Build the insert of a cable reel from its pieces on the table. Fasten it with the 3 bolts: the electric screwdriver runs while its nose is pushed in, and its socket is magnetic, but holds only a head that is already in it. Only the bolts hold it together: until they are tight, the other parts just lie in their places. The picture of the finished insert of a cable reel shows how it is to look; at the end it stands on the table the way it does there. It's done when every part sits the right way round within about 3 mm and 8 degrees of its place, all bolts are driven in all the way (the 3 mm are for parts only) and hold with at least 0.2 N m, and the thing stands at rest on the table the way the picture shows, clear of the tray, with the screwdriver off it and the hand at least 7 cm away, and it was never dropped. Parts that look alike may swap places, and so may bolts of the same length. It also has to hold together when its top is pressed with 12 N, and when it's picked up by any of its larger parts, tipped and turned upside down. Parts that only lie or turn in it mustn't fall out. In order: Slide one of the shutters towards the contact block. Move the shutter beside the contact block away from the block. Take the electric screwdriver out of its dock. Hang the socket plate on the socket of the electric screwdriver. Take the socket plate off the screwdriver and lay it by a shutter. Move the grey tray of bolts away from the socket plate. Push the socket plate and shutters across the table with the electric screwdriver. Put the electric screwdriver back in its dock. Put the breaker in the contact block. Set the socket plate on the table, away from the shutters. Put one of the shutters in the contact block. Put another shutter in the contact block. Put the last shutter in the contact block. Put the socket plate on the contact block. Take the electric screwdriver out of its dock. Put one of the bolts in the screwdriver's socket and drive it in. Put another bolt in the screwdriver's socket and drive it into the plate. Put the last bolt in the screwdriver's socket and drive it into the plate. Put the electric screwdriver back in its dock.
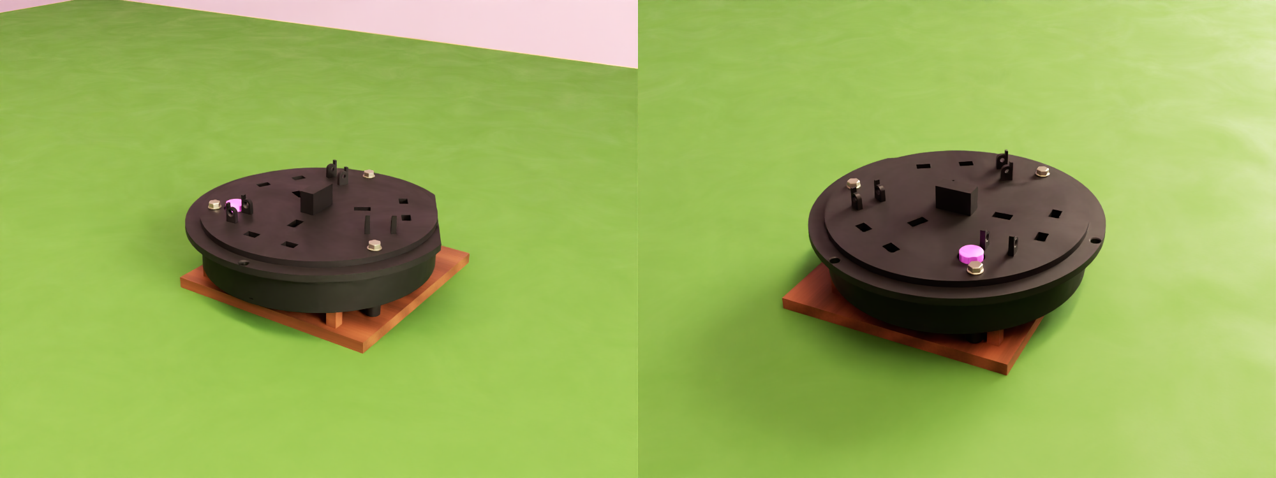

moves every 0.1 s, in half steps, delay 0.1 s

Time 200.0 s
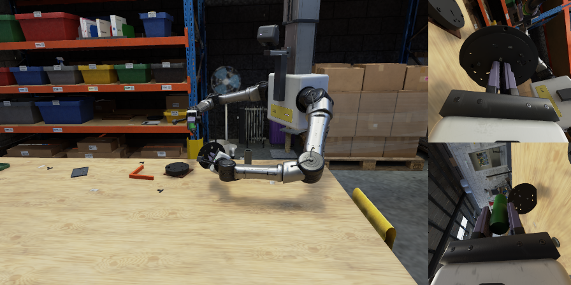C518 R468594596503512401498599512030e500585717 L494620553467500594551416518007e590614495

R507522519492494500500
R508524517492494498500
R508524517492494498500
R508524517492494498500e520540503
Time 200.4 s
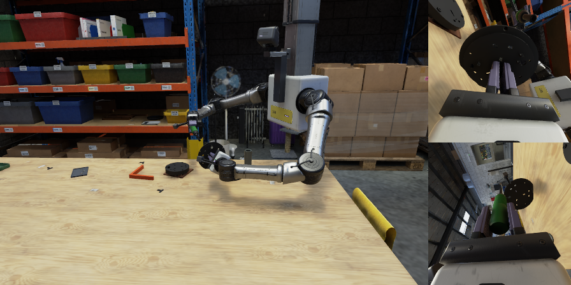C518 R470599600508507401498600506030e504593719 L494619553467500594551416518007e590614495

R508524515494494498500
R510522515494494498500
R508520515494494498500
R506518516494494498500e515528504
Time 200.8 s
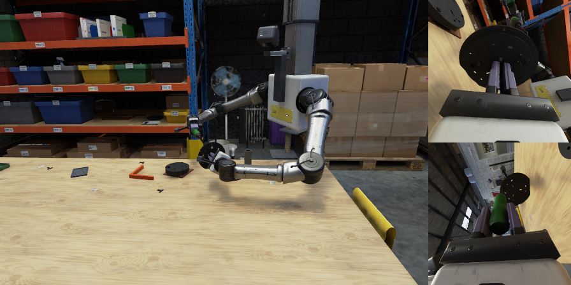C518 R472604603513502401499600502030e507599720 L494619553467500594551416518007e590613496

R507518514496494499500
R507518512496496499500
R506514510496496499500
R504512507
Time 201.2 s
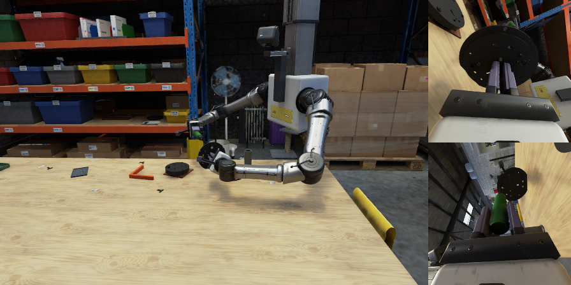C518 R473608606517500401500600500030e510603721 L494619553467500594551416518007e590613495

R502506507496498499500
R501504504
hold
R500500500
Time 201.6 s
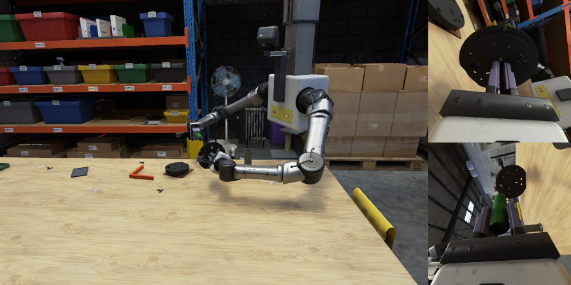C518 R474610608518498402500600498030e510604721 L494619553467500594551416518007e590613495

hold
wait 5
R501500496499498498500
R502500492
R504498485
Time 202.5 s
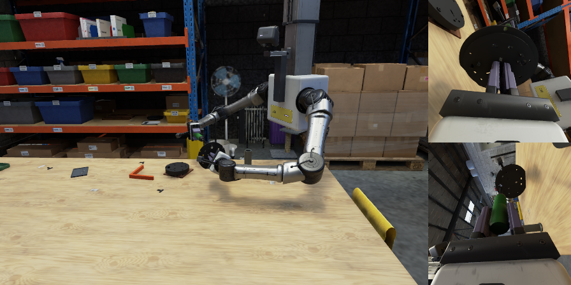C518 R474610607519498402501600498030e510604721 L494619553467500594551416518007e590613495

R505498481
R508496477
R509496475
R508498477
